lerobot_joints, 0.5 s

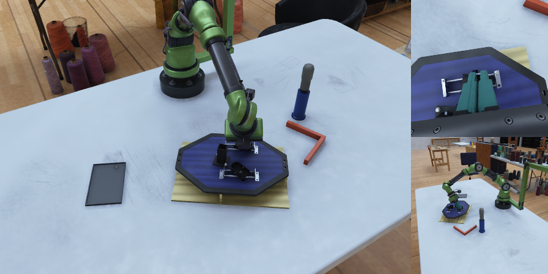R joints 14 48 6 73 -19 101 -12, 442 -21 81, -35 35 -87, 56 82 10, 6. Camera 1015 -469 768, -64 36 -68, 49 87 -1
{"j1.pos": 14.3, "j2.pos": 47.7, "j3.pos": 6.3, "j4.pos": 73.3, "j5.pos": -19.2, "j6.pos": 101.1, "j7.pos": -11.7, "grip.pos": 7}

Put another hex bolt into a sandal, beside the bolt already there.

{"j1.pos": 13.3, "j2.pos": 48.7, "j3.pos": 7.1, "j4.pos": 71.4, "j5.pos": -24.1, "j6.pos": 104.4, "j7.pos": -17.7, "grip.pos": 0}
